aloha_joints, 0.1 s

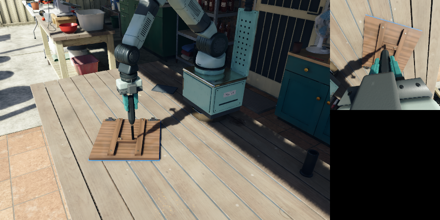R joints 0 38 14 105 -13 39 -64, 473 53 196, 0 0 -100, 100 -10 0, 29. Camera 830 963 729, -43 -75 -49, -87 50 0
[0.009, 0.657, 0.241, 1.828, -0.224, 0.683, -1.109, 0.31]

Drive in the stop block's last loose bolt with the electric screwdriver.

[0.009, 0.661, 0.241, 1.833, -0.224, 0.673, -1.108, 0.00]
